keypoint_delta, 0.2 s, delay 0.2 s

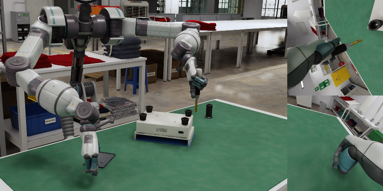R -177 682 1298, 11 99 0, -1 0 -100, 0, tips 24 49 133, 28 66 135, 9 55 85. L 340 398 1685, 86 46 -23, 36 -23 90, 0, tips 85 -118 98, 31 -50 99, 7 -51 90. Base. Camera 715, 1 26 97, 100 -3 0

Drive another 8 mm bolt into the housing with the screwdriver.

R499502498501500505501500496t500501499i500499499m500500500 L500500498498501500498502500t498499501i500500493m501498494 B500500500
